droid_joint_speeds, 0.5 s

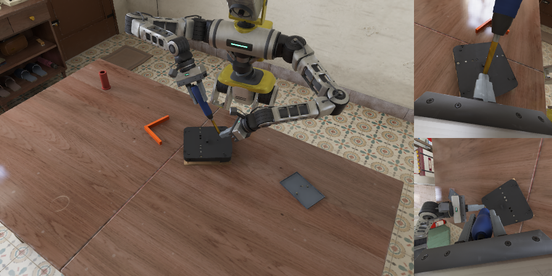R joints 110 41 -95 111 -75 59 -116, 440 -34 1024, 23 51 -83, 17 -86 -48, 30. L joints 70 49 -79 103 -71 54 -47, 436 66 876, 0 -72 -69, -100 0 0, 0. Torso joints 344. Base. Camera 1298 362 1748, -66 -28 -70, -40 92 1

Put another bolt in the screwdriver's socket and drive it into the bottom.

[0.02, -0.01, 0.01, -0.02, 0.03, 0.06, -0.02, 1.00, -0.01, 0.01, -0.01, -0.01, -0.01, 0.02, -0.01, 1.00, 0.000, 0.000, 0.000, 0.000]
